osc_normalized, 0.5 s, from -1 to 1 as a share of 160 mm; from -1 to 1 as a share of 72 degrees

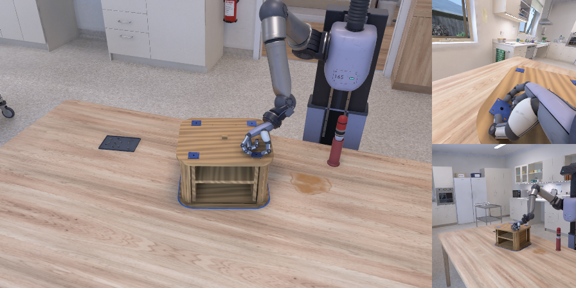R 572 -228 188, 65 22 -72, 31 -95 0, 17, tips 14 19 91, 14 60 91, 5 38 53, -8 36 47. Base. Camera 1572 -43 912, -79 -25 -56, -31 95 1

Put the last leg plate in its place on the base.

[0.001, 0.022, 0.001, 0.000, 0.002, 0.013, 0.94, 0.000, 0.000, 0.000, 0.000, 0.000, 0.000, 0.000, 0.000, 0.000, 0.000, 0.000, 0.000, 0.000, 0.000, 0.000]
